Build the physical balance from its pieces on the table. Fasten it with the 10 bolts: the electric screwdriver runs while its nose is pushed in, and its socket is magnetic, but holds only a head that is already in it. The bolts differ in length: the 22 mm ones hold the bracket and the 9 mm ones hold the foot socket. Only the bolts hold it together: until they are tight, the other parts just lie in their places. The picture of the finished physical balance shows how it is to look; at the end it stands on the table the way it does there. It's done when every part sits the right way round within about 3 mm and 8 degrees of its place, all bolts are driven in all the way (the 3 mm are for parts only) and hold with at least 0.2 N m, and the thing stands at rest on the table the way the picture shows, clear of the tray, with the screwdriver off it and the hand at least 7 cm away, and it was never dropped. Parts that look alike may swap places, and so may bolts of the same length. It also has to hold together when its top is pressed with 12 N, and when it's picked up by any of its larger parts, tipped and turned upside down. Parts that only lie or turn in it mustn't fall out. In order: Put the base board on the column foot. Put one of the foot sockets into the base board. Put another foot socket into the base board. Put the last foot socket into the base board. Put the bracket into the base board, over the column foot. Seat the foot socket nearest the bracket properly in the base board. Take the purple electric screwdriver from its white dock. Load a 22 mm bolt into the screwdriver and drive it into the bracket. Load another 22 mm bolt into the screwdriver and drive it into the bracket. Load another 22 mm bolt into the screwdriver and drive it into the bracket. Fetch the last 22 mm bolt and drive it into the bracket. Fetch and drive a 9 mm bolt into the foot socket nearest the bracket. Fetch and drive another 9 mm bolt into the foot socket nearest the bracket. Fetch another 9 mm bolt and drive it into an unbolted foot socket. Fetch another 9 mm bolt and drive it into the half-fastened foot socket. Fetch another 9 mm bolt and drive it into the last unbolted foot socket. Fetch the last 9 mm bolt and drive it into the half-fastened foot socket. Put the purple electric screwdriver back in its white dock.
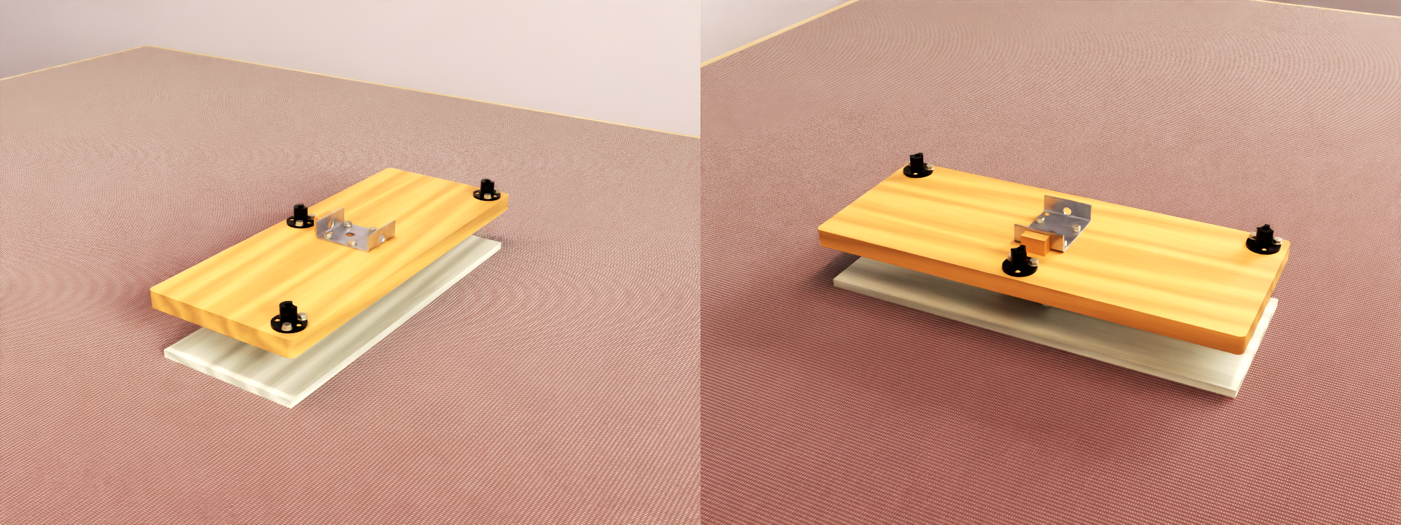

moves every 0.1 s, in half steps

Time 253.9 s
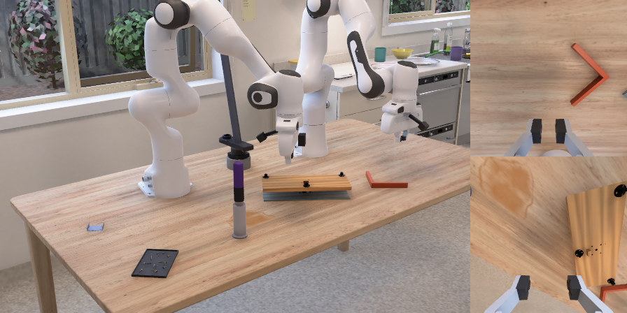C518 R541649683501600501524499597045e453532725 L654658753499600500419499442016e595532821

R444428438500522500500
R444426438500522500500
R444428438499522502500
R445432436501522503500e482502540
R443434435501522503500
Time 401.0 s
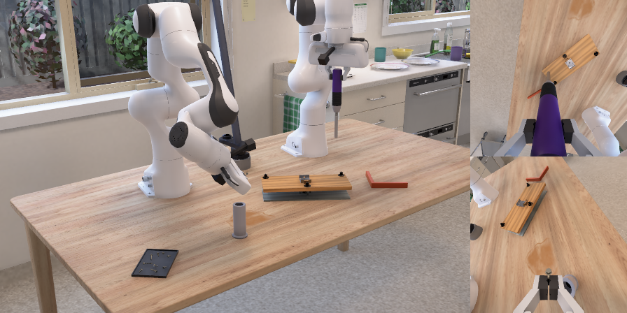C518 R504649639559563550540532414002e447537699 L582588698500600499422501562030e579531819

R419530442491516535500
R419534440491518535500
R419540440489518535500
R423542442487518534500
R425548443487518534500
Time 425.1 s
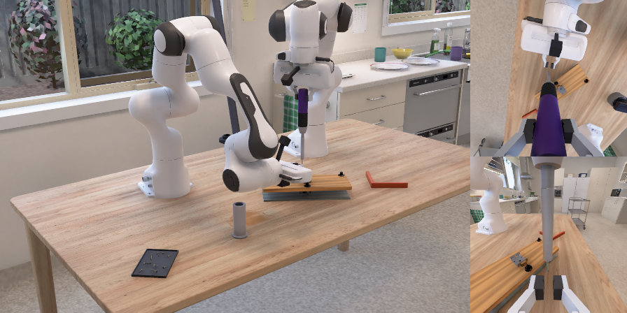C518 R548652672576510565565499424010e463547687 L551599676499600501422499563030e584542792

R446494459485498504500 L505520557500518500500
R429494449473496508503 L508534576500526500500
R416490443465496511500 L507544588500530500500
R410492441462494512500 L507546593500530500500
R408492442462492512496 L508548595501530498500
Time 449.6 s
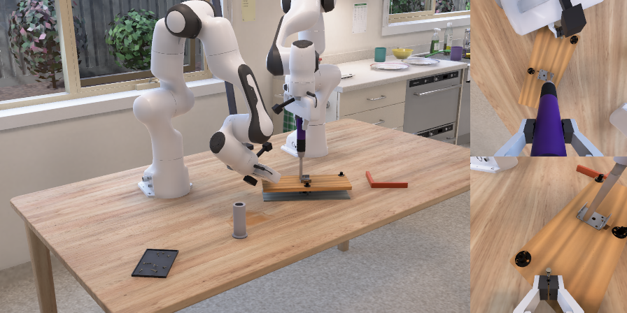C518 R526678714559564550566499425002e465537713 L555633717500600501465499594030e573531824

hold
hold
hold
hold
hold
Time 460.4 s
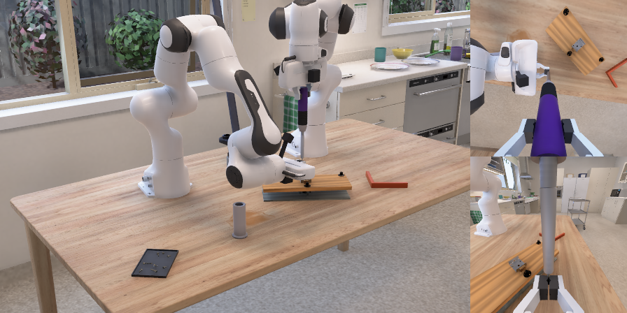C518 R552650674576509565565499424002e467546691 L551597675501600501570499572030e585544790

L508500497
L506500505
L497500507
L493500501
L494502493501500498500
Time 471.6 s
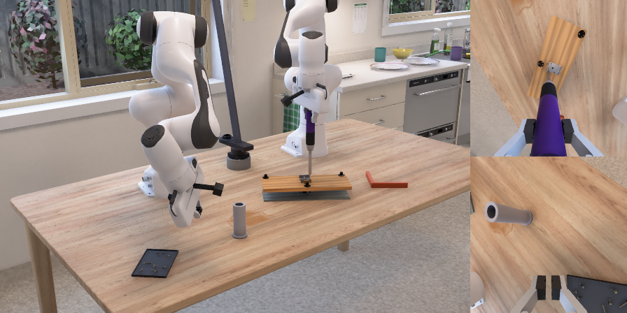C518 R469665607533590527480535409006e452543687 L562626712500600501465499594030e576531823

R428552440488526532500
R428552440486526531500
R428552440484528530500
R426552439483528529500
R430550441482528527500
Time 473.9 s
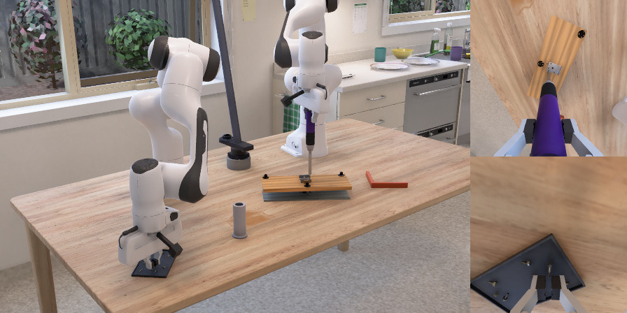C518 R440690584500600500437500422006e462563669 L562626712500600501465499594030e576531823

R496512500500506500500 L499508497
R496514500500506500500 L499510497
R500510500500504500500 L498508499
R500504500 L500504500
R500506500 L500504500
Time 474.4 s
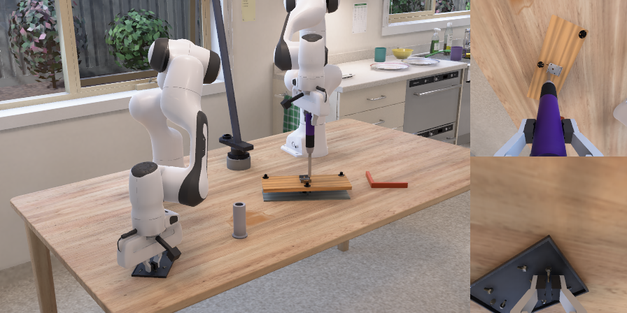C518 R440693584500600500434500425006e462565668 L562628712500600501465499594030e576531822

L502502501
R500504500
R500504500
hold
R500500500
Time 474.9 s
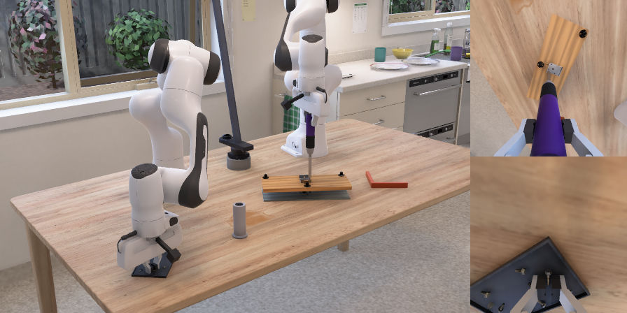C518 R440694584500600500434500425006e462565667 L562629712500600501465499594030e576531822

hold
hold
hold
hold
R500498500
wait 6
R500500500500500500494 L500500500
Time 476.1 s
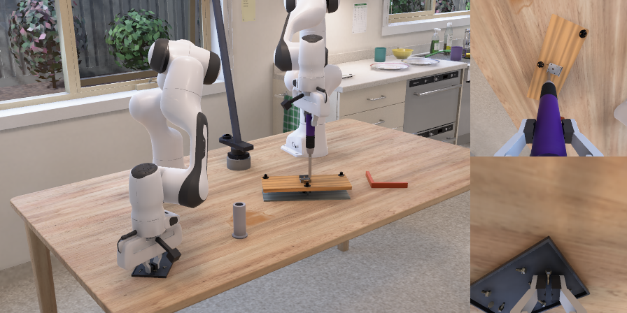C518 R440693584500600500434500425006e462565668 L562629712500600501465499594030e576531822

L500504500
L498508499
L498508499
L499508502
L500506500
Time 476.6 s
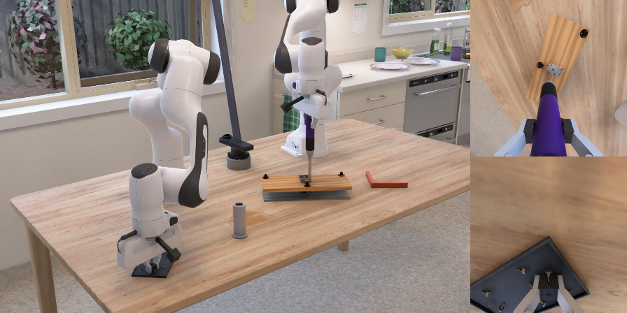C518 R440693584500600500434500425002e462565668 L562631712500600501465499594030e577531821

R500496500 L500504500
R500490500 L500502500
R500482500 L500504500
R500472500
R498472499
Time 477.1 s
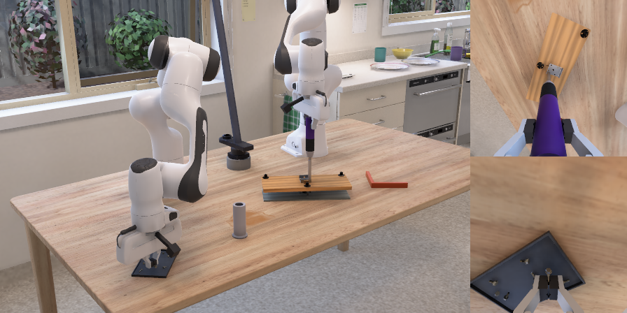C518 R439689584500600499434499425002e462563669 L562631712500600501465499594030e577531820

R500484500
hold
hold
hold
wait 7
R506492507500498500500 L499502502
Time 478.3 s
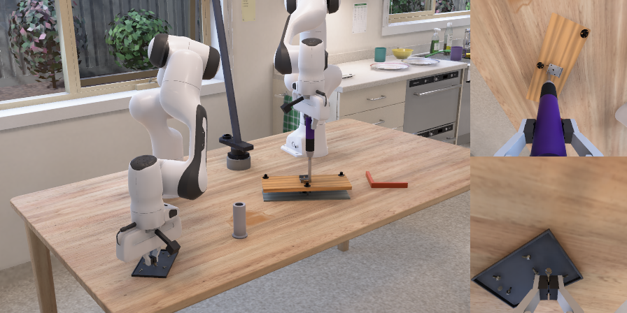C518 R439688584500600500434500425002e461562670 L562631711500600501465499594030e577531820

R514478517501496498500 L499502506
R527462534502490495500 L499500508
R536452551509482491500
R549448563509476489500 L499502497
R555448573510474487500 L500502489
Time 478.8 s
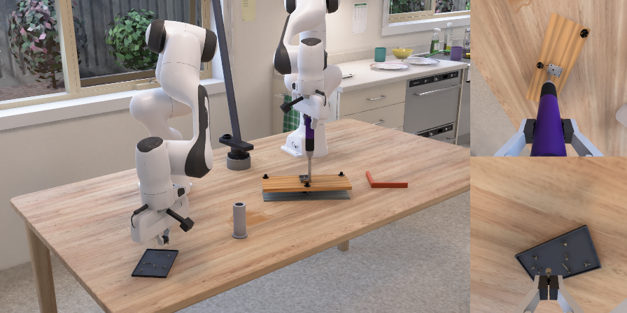C518 R449677596506600504446507416002e459551680 L562631712500600501465500594030e576531821

R560452577511472485500 L501502487
R562454573512472483500 L501500492499500502500
R563456574510472483500 L498502499
R561456580509472484500 L493502506
R562458582507472484500 L490500507
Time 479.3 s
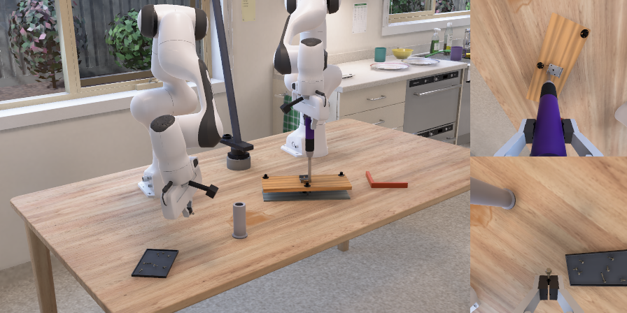C518 R465665616518597514472519406002e452539696 L562631711501600501465499594030e577531820

R563458580508472482500
R563460580506474481500 L502502501
R564460583506474481500 L511502500
R567466585506474481500 L513502499
R566470584504474480500
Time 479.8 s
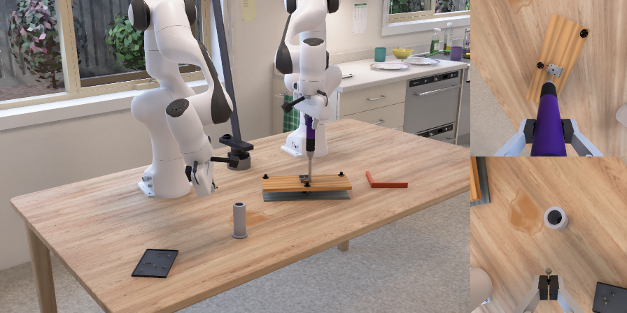C518 R482655638530592524499526403002e442532711 L563631712499600501465499594030e577531821

R567478585505474478500 L500502500
R567484585503474477500 L495502502
R569494585503474477500 L493504501
R566498584502476477500 L496506500
R566506584502476477500 L498508499
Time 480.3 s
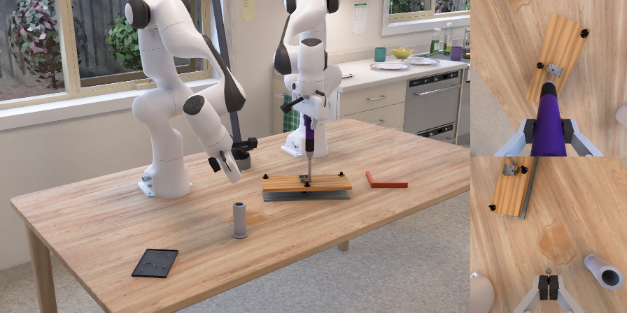C518 R500653660541585534526525407002e437530720 L562632712500600501465499594030e577531820

R567514585500476476500 L500508500
R567522585500478476500 L500508500
R566526582500478476500 L500508500
R565532581500478476500
R563538580498478475500
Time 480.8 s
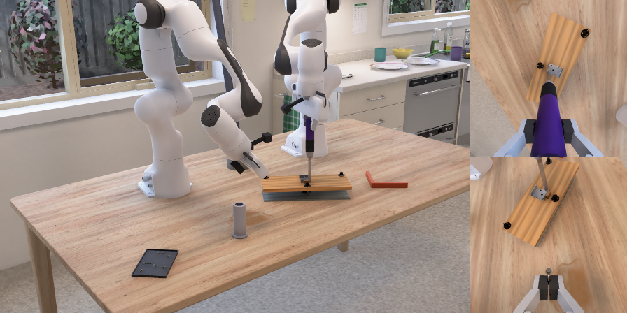C518 R517659682550575543550515415002e443531720 L562632712500600501465499594030e577531820

R563542580498480475500
R561542580499482473500 L502506501
R558550572498482475500
R553560558497484477500
R542560543498490484500 L500504500
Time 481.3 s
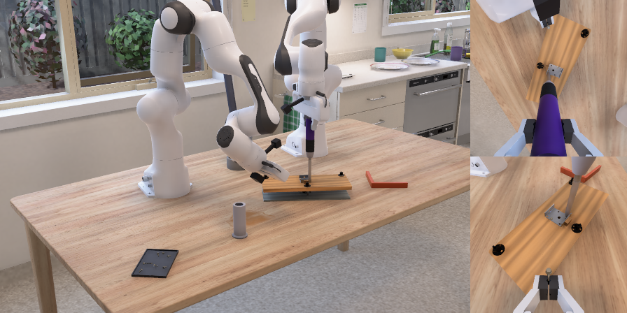C518 R533672700557565550565500424002e462535715 L562632712500600501465499594030e577531820

R527550527 L500498500
R516534514 L500496500
R508520506
R504510502
R502506501
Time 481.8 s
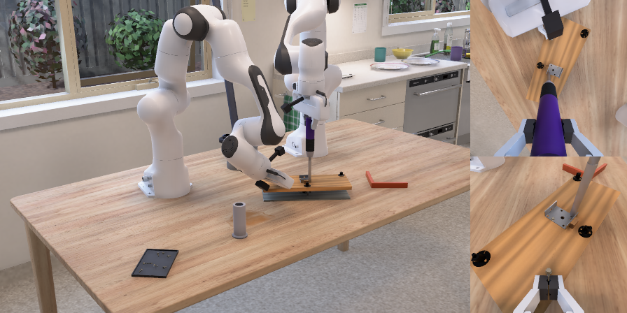C518 R536679703558564550565499424002e472540712 L562631712500600501465499594030e577531820

R502504501
hold
R500504500
hold
R500502500
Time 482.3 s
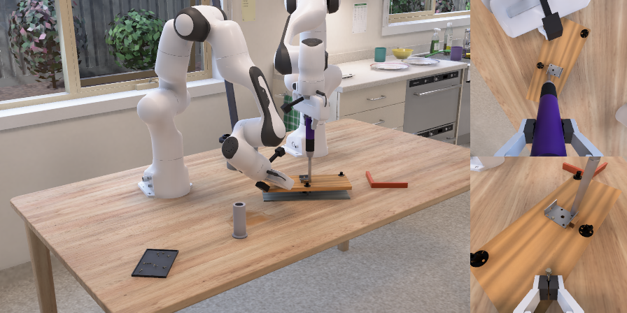C518 R536680703558564550565499424002e473540712 L562631712500600501465499594030e577531820

R500502500
hold
R500504500
hold
hold
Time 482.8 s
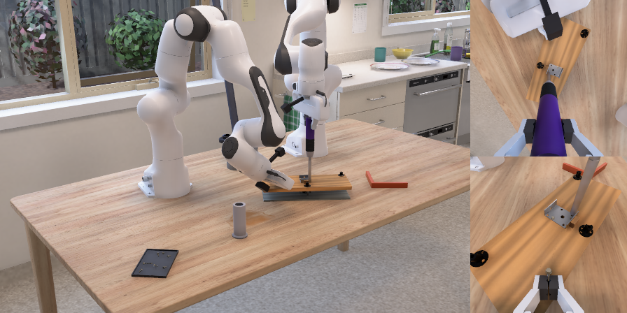C518 R536680703559564550565499424002e473540712 L562631712500600501465499594030e577531820

hold
hold
hold
hold
hold
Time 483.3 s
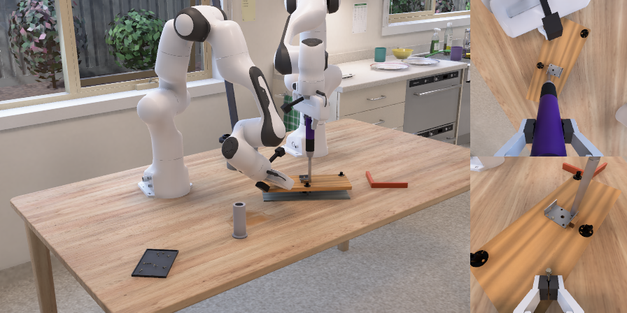C518 R536680703558564550565499424002e473540712 L562631712500600501465499594030e577531820

hold
hold
L500502500
L500504500
L500508500
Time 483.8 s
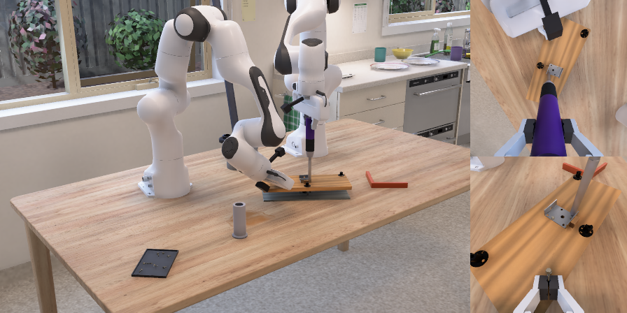C518 R536680703558564550565499424002e473540712 L562632712500600501465499594030e577531820

L500508500
L500510500
hold
hold
hold
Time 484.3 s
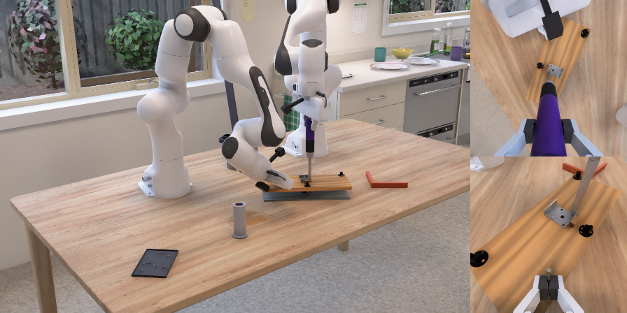C518 R536680703559564550565499424002e473540712 L562632712500600501465499594030e577531820

L500508500
hold
L500508500
hold
hold
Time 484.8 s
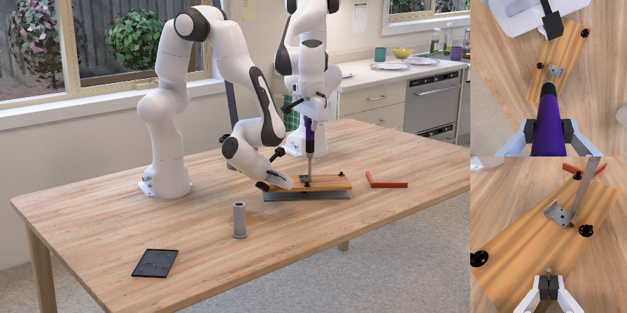C518 R536680703559564550565499424002e473540712 L562632711500600501465499594030e577531819

hold
L502508501
hold
L500508500
hold
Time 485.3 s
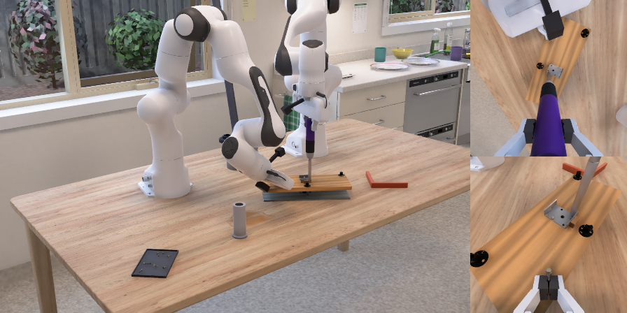C518 R536680703559564550565499424002e473540712 L562633711499600501465499594030e577531819

hold
hold
L499508502
hold
hold
